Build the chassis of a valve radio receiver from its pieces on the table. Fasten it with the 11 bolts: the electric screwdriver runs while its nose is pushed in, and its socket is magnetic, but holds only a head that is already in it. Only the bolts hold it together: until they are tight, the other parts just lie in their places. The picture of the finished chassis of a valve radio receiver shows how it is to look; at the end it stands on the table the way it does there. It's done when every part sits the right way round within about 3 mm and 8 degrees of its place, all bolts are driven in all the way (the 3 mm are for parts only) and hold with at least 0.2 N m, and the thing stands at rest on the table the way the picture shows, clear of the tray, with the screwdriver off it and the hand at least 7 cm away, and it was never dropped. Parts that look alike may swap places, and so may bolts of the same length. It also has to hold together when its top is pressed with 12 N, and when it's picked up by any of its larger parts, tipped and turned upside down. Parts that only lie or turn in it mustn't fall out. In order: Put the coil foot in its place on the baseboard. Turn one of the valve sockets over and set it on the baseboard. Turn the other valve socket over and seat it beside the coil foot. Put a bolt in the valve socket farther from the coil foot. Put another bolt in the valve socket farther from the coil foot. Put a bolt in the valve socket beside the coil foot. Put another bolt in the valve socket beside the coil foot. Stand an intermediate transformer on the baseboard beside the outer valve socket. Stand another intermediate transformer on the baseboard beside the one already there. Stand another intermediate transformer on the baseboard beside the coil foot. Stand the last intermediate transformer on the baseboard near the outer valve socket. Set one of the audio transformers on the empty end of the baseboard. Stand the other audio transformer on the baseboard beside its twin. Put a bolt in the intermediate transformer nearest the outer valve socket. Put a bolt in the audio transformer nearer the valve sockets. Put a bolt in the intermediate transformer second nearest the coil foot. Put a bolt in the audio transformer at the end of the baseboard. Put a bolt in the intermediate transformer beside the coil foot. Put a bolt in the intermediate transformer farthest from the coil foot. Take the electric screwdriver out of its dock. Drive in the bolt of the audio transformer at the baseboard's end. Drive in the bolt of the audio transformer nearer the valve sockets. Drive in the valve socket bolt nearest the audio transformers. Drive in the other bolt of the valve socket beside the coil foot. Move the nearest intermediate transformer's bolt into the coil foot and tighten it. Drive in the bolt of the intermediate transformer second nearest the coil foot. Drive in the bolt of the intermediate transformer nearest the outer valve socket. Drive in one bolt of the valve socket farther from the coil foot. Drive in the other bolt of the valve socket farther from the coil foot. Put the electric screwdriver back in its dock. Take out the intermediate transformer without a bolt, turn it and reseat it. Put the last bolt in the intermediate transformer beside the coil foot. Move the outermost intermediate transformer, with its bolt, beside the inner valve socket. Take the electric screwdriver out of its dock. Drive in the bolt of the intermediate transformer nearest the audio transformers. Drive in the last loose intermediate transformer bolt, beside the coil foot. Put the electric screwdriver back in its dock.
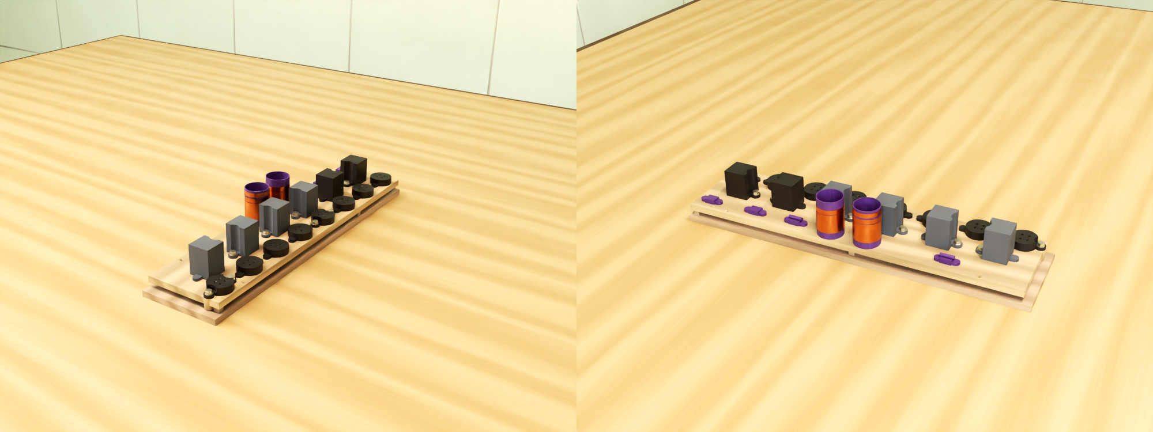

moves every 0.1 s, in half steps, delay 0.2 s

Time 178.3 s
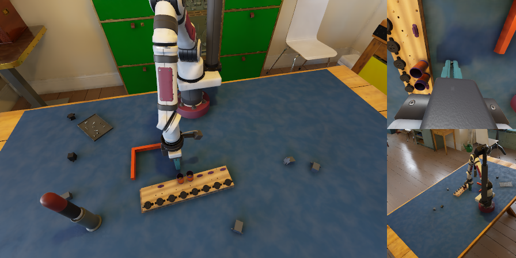C550 R482653335500600500482500598006

hold
hold
R500496500
R498480501499500496500
R497464500502500490500
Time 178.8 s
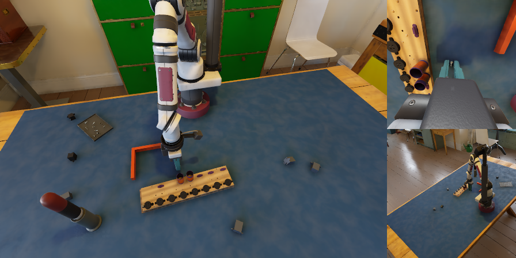C550 R482653335500600500482500598012

R497468500505500481500
R496478498506500472500
R496486498506500466500
R496490498508500465500
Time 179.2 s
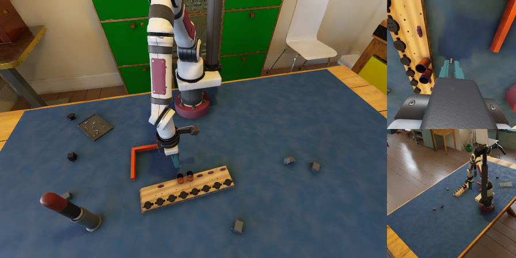C550 R482647335511599502482500598012

R496494498508500465500
R497498500508500465500
R496498501505500465500
R494498499505500465500
